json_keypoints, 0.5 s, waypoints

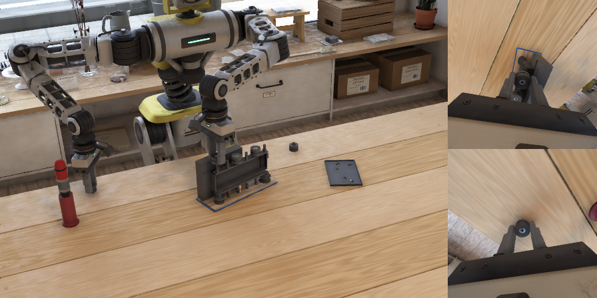R 214 -424 783, 0 0 -100, 81 -59 0, 29. L 462 -120 913, 0 0 -100, -98 -20 0, 30. Base. Camera 1830 -756 1752, -79 38 -47, 45 89 -4
{"right": {"points": [213.6, -423.9, 903.1, 193.8, -410.0, 783.1, 233.3, -438.8, 783.2]}, "left": {"points": [462.5, -120.1, 1033.2, 437.6, -124.9, 913.3, 486.6, -114.9, 913.1]}, "base": [0.0, 0.0, 0.000]}

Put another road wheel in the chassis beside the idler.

{"right": {"points": [213.7, -424.0, 902.1, 197.9, -413.1, 782.1, 229.3, -436.0, 782.2]}, "left": {"points": [462.5, -120.2, 1012.8, 452.6, -123.4, 892.8, 471.6, -116.6, 892.8]}, "base": [-0.1, 0.0, 0.000]}
